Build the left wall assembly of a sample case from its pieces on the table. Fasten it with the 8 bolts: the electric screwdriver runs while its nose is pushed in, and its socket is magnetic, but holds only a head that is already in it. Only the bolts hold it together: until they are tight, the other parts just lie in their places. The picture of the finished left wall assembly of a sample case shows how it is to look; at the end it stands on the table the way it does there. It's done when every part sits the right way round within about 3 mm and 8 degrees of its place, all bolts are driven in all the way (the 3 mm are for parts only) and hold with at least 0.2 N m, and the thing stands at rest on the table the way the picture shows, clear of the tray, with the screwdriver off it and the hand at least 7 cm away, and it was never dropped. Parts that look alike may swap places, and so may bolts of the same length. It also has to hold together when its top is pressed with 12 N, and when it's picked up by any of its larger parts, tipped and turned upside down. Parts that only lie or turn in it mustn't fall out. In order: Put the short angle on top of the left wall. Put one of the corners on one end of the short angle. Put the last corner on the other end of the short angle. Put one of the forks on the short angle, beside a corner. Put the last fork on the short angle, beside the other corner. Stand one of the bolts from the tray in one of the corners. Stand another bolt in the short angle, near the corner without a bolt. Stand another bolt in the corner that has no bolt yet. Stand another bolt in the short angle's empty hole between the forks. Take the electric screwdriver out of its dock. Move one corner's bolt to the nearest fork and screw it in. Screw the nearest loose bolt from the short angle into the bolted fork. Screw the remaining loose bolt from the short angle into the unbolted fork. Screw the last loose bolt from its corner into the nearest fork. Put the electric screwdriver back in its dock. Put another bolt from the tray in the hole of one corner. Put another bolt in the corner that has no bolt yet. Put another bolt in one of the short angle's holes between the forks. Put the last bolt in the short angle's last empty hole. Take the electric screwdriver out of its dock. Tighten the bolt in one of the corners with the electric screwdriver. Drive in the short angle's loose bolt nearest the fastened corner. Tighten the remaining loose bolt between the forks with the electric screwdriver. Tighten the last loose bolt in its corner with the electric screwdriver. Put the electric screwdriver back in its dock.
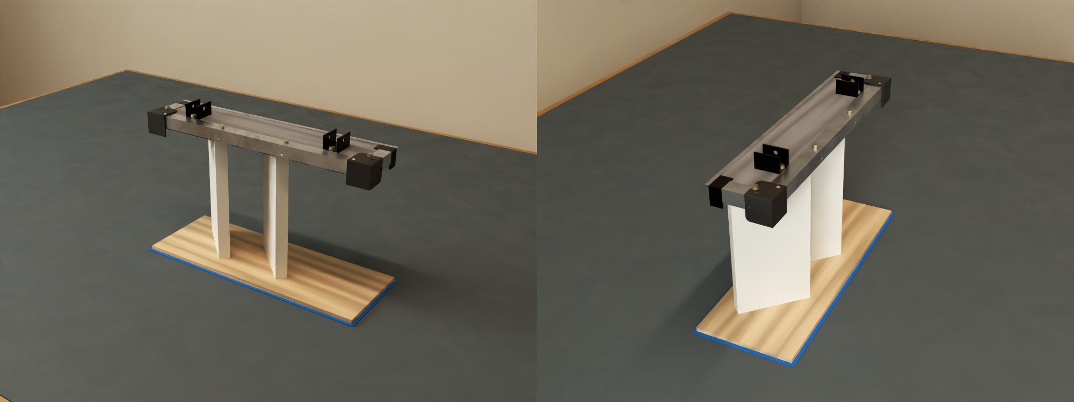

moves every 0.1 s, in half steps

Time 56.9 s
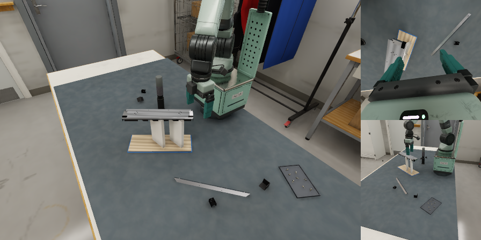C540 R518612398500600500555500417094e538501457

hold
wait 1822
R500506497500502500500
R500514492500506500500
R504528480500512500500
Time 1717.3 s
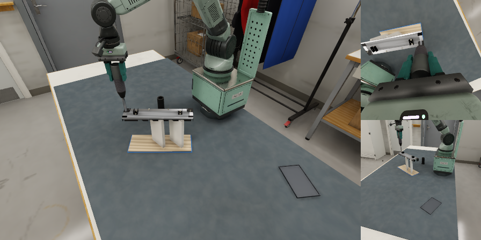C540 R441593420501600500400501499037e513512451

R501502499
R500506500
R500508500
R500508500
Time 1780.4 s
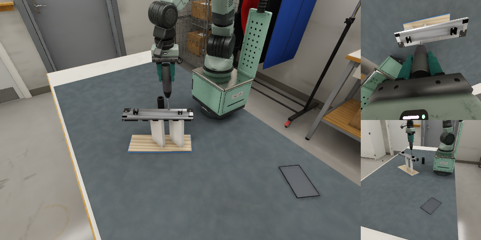C540 R487595424501600501400501499037e538496473

hold
hold
hold
hold
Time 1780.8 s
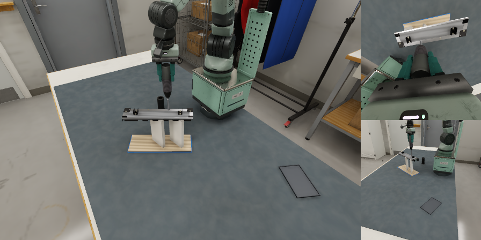C540 R487595424501600501400501499037e538496473

hold
hold
hold
hold
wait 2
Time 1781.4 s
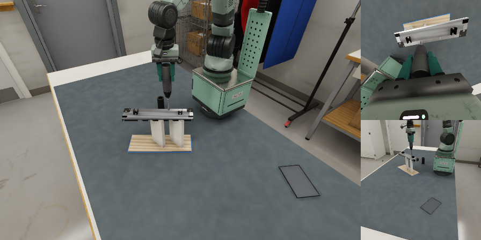C540 R487595424501600501400501499037e538496473

hold
hold
hold
hold
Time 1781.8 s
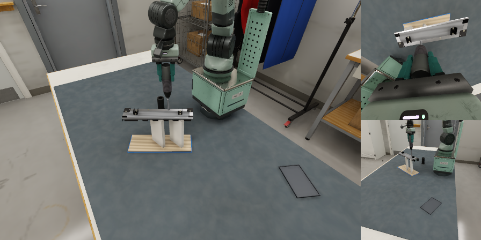C540 R487595424501600501400501499037e538496473

hold
hold
hold
hold
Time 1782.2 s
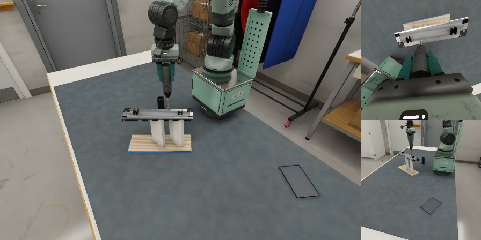C540 R487595424501600501400501500037e538496473

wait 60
R501504501
R501496501
R501482501
R500466503
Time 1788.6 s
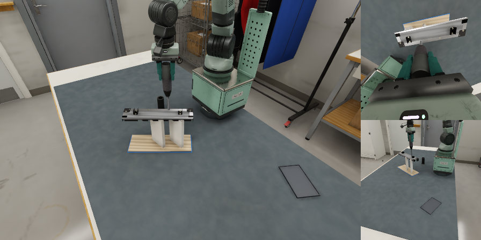C540 R488593424501600501400501500037e538495474

R510454499
R539458492499500501500
R570474488
R587488486497498500500
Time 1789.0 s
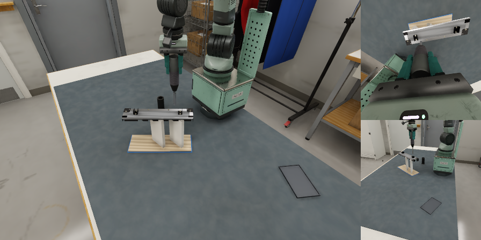C540 R497586423500600500400500499037e542494480

R583496487
R567496491
R547496495
R531498499
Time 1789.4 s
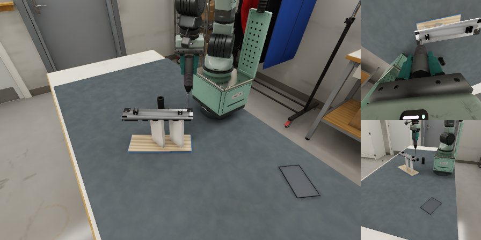C540 R510586422501600500400501499037e546493486

R520500498499500501500
R510502499
R504504499
hold
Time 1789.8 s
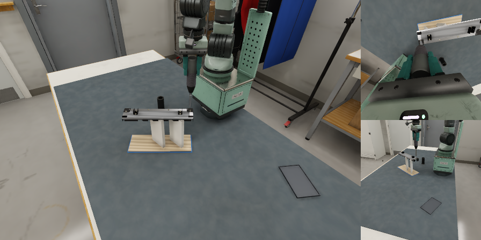C540 R512587421500600499400500499037e547493487

hold
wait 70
R501504501
R503512500
R503518500
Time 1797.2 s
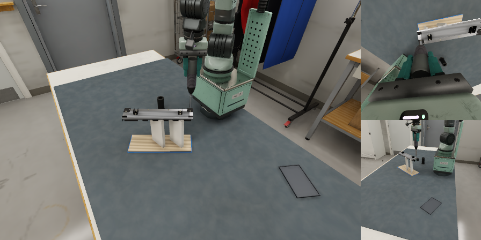C540 R512588421500600499400500499037e547493486

R501518501
R501514501
R500508500
R500504500
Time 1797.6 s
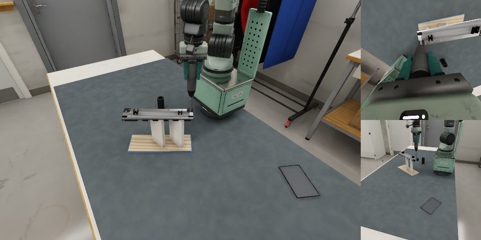C540 R512592421500600499400500499037e546493485

hold
hold
hold
hold
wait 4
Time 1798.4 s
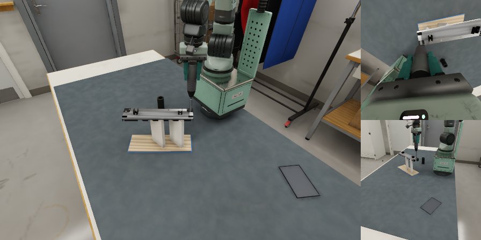C540 R512592422500600499400500499037e546493485

hold
hold
R500500500
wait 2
R499500501
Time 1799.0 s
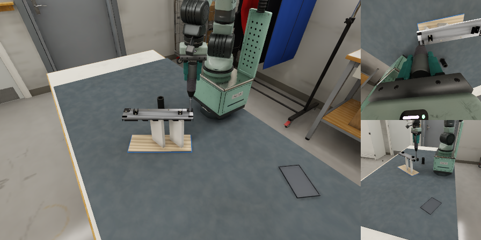C540 R512592422500600499400500499037e546493485

R500500503
R501498501
R504498499
hold
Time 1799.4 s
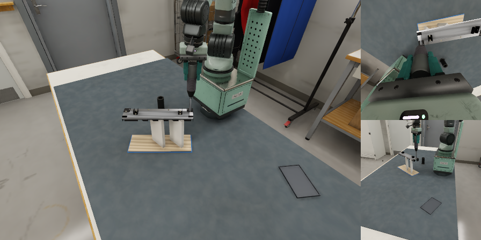C540 R512592422499600499400499499037e546493485

R503500497
R503500497
R502498496
hold
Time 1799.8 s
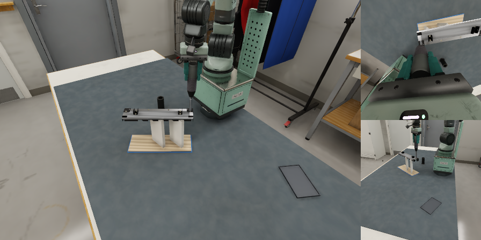C540 R512592421499600499400499499037e546493484

R497500497
R496500498499500499500
R497498500
R499498501
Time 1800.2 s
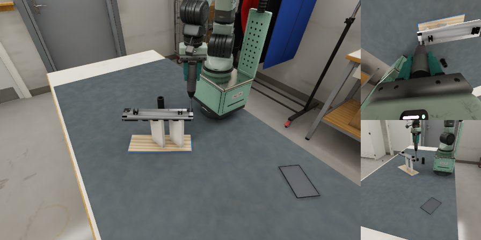C540 R512592421500600499400500499037e546493484

R497498503
R497498503
R500498503
R501498504
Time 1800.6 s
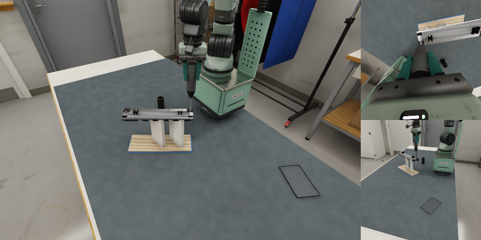C540 R512592421500600499400500499037e546493484

R503498503
R503500497
hold
hold
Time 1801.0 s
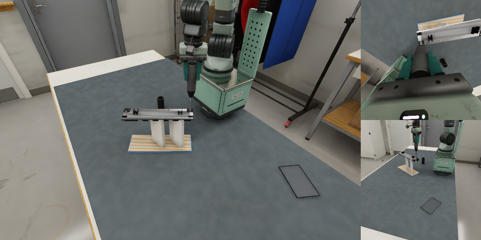C540 R512592421500600499400500499037e546493484

hold
hold
R501498499
hold
hold
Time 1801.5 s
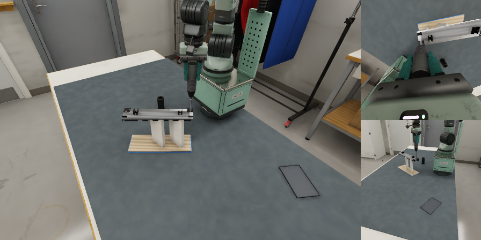C540 R512592421500600499400500499037e546493484

hold
hold
hold
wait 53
R498498504
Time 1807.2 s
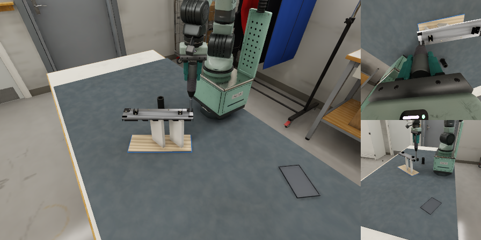C540 R512592421500600499400500499037e546493485

R500498506500498500500
R501498504500492500500
R504500499500486500500
R504500499500486500500
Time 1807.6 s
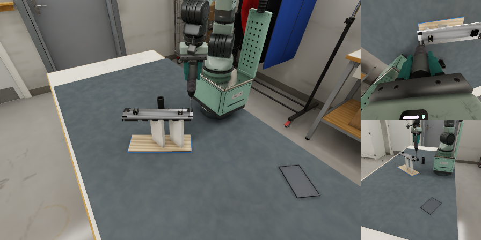C540 R512592422499600498400499492037e546493485

R503498497501486499500
R502498496500486497500
R500498494500486497500
R499500496500486500500
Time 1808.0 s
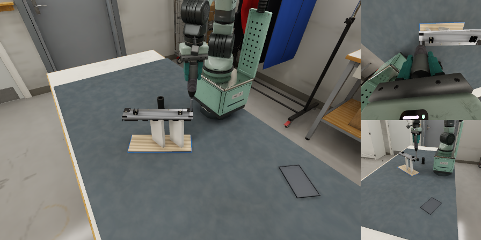C540 R513592421500600499402500482037e546493485

R497500497500484500500
R494498500500484500500
R494498500500486500500
R496498501500486500500
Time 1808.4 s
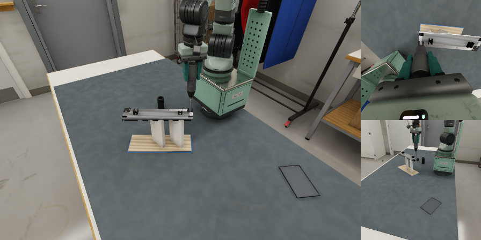C540 R512592421501600499404500472037e546493484

R497498503500486500500
R498498504500484500500
R500498506500486500500
R501498504500486500500
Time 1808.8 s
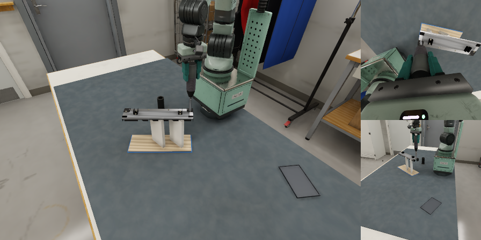C540 R512592422501600499407501462037e546493484

R504498502500488500500
R503500497
R503500497
hold
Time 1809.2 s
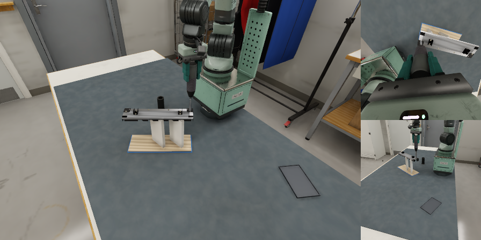C540 R512592422500600499409500458037e546493484

hold
hold
R501500499499500499500
hold
hold
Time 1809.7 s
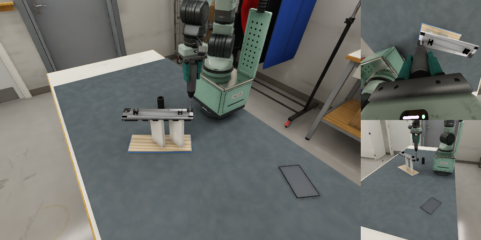C540 R512592421500600500409500458037e546493484

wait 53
R501498499
hold
hold
hold
hold
hold
hold
hold
hold
hold
hold
hold
hold
hold
hold
hold
hold
hold
hold
hold
hold
hold
hold
hold
hold
hold
hold
hold
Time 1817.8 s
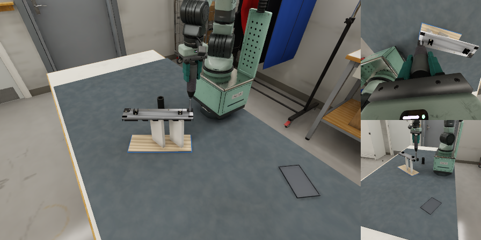C540 R512592421500600500409500458037e546493484

hold
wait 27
R500494500
R500488500
R500480500
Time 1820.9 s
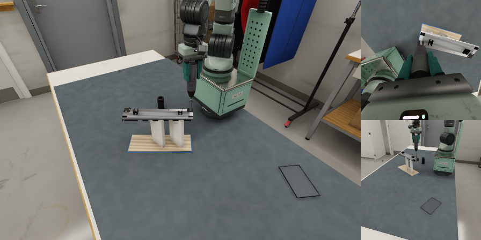C540 R512592421501600499409500458037e546493485

R500478500
R499478499
R500482500
R500488500
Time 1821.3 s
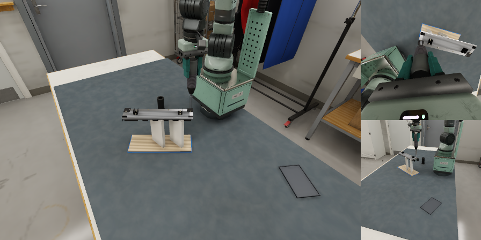C540 R512588421501600499409500458037e547493486

R500492500
R500494500
hold
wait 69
R501498501
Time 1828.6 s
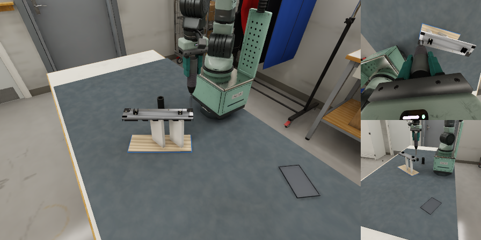C540 R512587421501600499409500458037e547493487

R504502502
R508506503
R510510505
R510510505
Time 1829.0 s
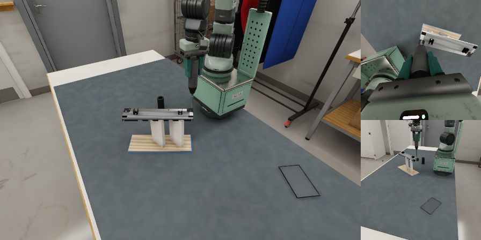C540 R514589422501600499409500458037e547493487

R510514505
R507514502
R504512502
R500508500
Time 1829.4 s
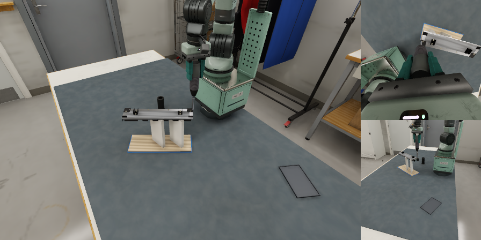C540 R515592423501600499409500458037e547493487

R499506499
hold
R497498500
R496496498
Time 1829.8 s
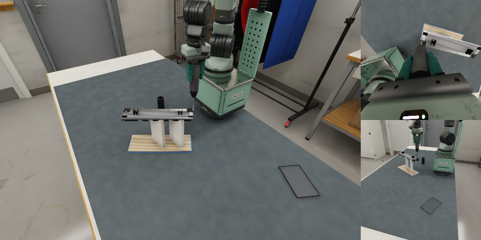C540 R515593422501600499409500458037e547493486

R493496498
hold
R496498498
hold
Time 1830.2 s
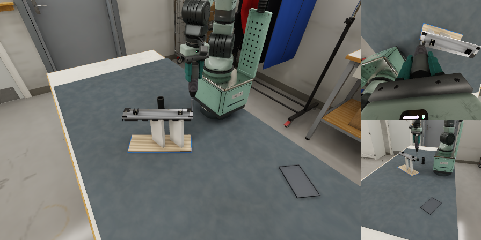C540 R514593422501600499409500458037e547493485

R497498500
hold
hold
hold
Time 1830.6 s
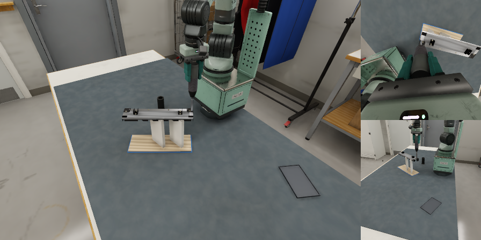C540 R513593422501600499409501458037e546493485

R501496501
R501494501
R501490501
R499490499
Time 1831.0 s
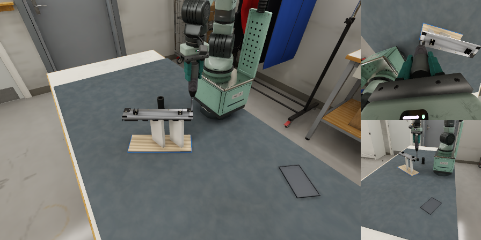C540 R514592422501600499409500458037e547493486

R496492496
R493496495
R492498497
R492500497
